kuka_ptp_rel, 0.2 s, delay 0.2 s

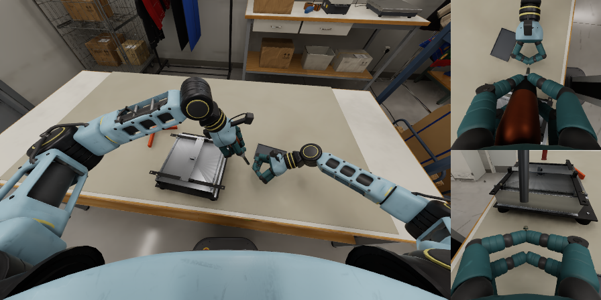R joints 27 57 -55 99 119 -51 5, 409 -112 75, 0 86 -52, 100 0 -1, 0, tips 19 -4 108, 19 5 108, -19 6 110, -19 -6 110. L joints 70 29 -70 113 79 -79 80, 408 -39 235, 7 -44 -89, -100 -3 -6, 3, tips 21 10 128, 19 -10 129, -19 -2 129, -19 8 130. Torso joints 701. Base. Head 0 55. Camera 126 -1 630, 57 0 -82, 0 -100 0

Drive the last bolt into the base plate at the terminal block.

R: PTP_REL {A1 -0.11, A2 -0.54, A3 0.25, A4 -0.49, A5 0.53, A6 -0.32, A7 -0.55}
R: SET_middle({middle_x 0.0, middle_y -0.4, middle_z -1.0})
R: SET_ring({ring_x 0.0, ring_y 0.3, ring_z -1.0})
L: PTP_REL {A1 -0.05, A2 -0.04, A3 -0.04, A4 -0.16, A5 -0.04, A6 0.07, A7 -0.13}
L: GRIP(0.2)
